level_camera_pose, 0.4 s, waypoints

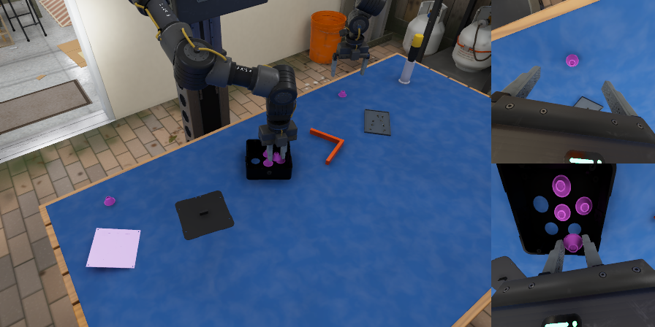R 85 799 854, 0 100 0, 97 0 25, 32. L 400 762 1304, -1 100 0, 100 1 8, 110. Base. Camera 873, -1 70 72, 100 2 0
R521700463500600500597500525032 L600690576499600500600501508110 B500500500

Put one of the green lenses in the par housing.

R523700463500600500597500524000
